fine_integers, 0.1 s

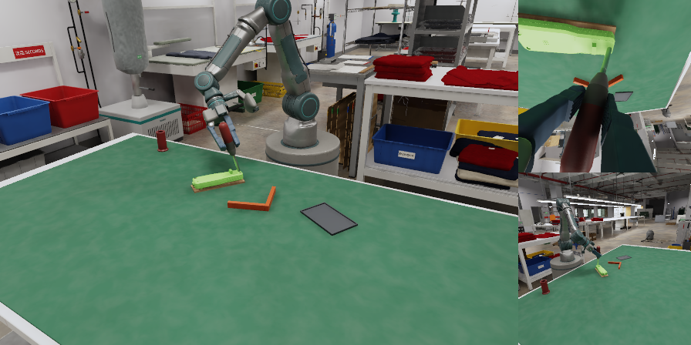R 491 -32 149, 30 65 -69, -74 62 26, 32. Base. Camera 1442 655 588, -77 -48 -43, -52 86 -2
49096,-3159,14915,-9247,22763,7141,3201,0,0,0

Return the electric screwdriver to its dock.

49908,-3733,14871,-8917,23056,8047,1956,-1,-2,-1
